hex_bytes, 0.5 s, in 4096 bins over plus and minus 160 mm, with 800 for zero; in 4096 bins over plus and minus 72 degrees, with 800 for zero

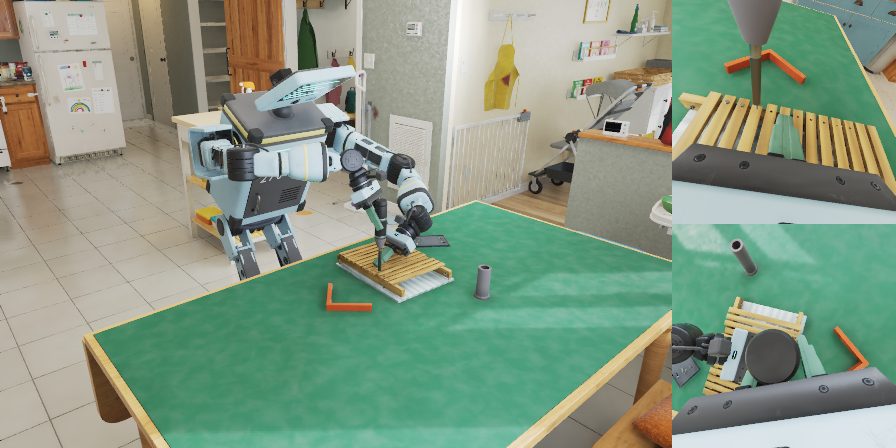R 134 587 1460, 46 86 -22, -45 1 -89, 36. L 130 744 1513, -69 53 -50, -59 0 81, 0. Base. Camera 804, 0 37 93, 100 0 0

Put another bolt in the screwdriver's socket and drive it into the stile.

8047E381B7FA80A7FCC29800800800800800800FFF800800800
